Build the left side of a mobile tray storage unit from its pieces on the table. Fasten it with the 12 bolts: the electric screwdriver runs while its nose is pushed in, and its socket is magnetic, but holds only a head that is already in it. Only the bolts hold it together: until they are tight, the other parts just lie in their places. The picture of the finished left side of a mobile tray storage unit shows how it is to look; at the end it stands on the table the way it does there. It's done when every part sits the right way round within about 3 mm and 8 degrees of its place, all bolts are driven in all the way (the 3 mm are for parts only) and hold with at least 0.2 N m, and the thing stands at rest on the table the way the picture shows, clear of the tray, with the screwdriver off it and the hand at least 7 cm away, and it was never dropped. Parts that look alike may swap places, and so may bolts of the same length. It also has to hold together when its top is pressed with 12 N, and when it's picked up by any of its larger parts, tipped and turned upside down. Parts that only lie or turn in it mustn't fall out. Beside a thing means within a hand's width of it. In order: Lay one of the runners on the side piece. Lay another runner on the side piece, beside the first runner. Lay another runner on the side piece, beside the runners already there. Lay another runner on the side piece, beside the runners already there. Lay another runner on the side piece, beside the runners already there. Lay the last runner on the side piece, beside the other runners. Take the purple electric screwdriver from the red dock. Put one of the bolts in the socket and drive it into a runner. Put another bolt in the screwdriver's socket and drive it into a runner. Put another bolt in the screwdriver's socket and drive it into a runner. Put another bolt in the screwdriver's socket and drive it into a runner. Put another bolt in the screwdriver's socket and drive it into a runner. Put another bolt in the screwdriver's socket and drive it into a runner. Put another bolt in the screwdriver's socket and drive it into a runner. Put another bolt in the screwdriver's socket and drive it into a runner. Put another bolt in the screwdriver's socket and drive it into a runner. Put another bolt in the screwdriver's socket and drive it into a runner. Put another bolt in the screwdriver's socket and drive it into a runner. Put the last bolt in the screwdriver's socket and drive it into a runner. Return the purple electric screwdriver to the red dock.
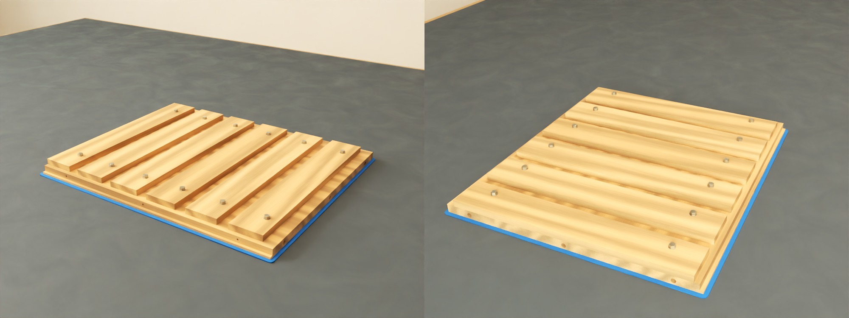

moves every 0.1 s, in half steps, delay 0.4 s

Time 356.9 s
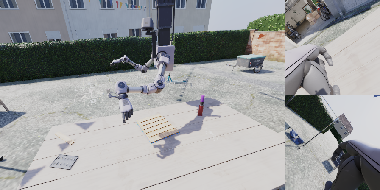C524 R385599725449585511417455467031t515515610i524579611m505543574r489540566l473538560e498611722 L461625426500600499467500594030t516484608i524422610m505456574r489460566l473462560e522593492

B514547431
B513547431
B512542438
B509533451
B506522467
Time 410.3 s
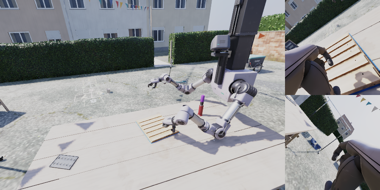C524 R514644619449585511417455467030t519516611i524579611m505544575r489540566l473538560e627656616 L540668455493599515555517418032t516486609i524422611m505456574r489460566l473463559e624664436

Rt493521487l497517511
Rt494508495m500504501r499508502l498508504
Rt496504497l499505501
hold
hold
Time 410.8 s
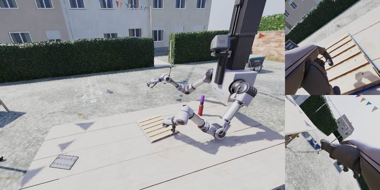C524 R514644619449585511417455467000t569590583i524580605m505582610r487573605l469561589e627656616 L540668455493599515555517418032t516486609i524422611m505456574r489460566l473463559e624664436

hold
hold
hold
hold
hold
hold
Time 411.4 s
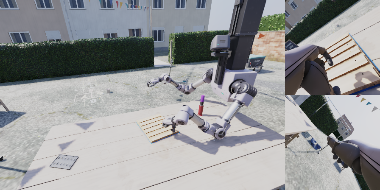C524 R514644619449585511417455467000t564595579i524580605m505584611r486578606l467568591e627656616 L540668455493599515555517418032t516486609i524422611m505456574r489460566l473463559e624664436

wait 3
R500500498498500500500
R504498493495498495500
R510494486488494489500
R514490477480488481500
R518486469471484474500
R522484460463482466500 L500500502
R524484452458480461500
R524488450456478460500
R526490451454476460500
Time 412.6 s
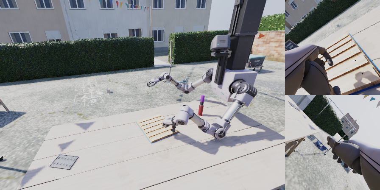C524 R518643613463592491414462467000t564595579i524580605m505584611r486578606l467568591e624652618 L540668455493599515555517418032t516486609i524422611m505456574r489460566l473463559e624664436

R527490449455476458500
R527490447455476458500
R526492445454478460500
R526496445454478460500
R526498445455478458500
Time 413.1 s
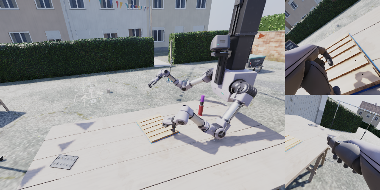C524 R525640600497589455410478462000t564595579i524580605m505584611r486578606l467568591e617644620 L541668455493599515555517418032t516486609i524422611m505456574r489460566l473463559e624664437

R524498444457478459500
R524496442456478460500
R527496441454476460500
R529498441456478460500
R528498443458478461500
